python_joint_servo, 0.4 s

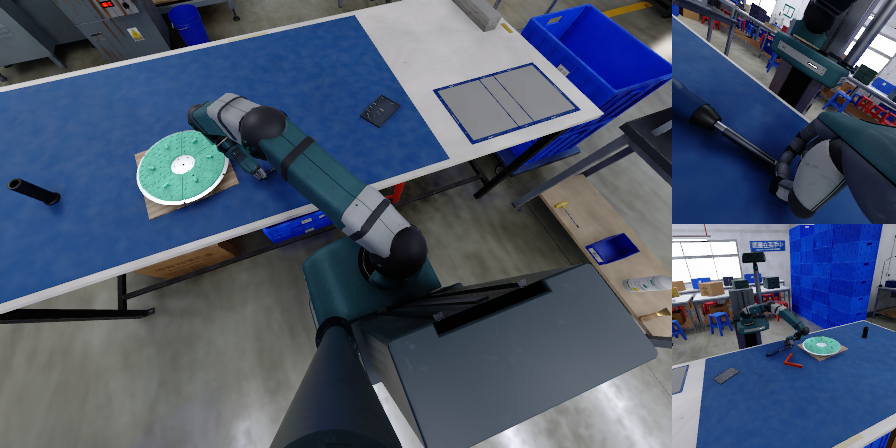R joints -33 66 55 105 -159, 495 247 3, -4 -28 -96, -95 -28 12, 0, tips 18 41 106, 19 53 107, 7 45 63. Torso joints 510. Base. Camera -7 155 676, 34 -12 -93, -33 -95 0
arm.servo_j([-0.571, 1.153, 0.962, 1.828, -2.780])
arm.gripper.move(0.000)
arm.move_thumb(0.018, 0.041, 0.106)
arm.move_index(0.019, 0.053, 0.107)
arm.move_middle(0.007, 0.045, 0.063)
torso.move(0.510)
base.move(0.000, 0.000, 0.000)

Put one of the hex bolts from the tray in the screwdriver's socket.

arm.servo_j([-0.570, 1.001, 1.190, 1.576, -2.761])
arm.move_thumb(0.019, 0.048, 0.102)
arm.move_index(0.020, 0.048, 0.104)
arm.move_middle(0.007, 0.044, 0.063)
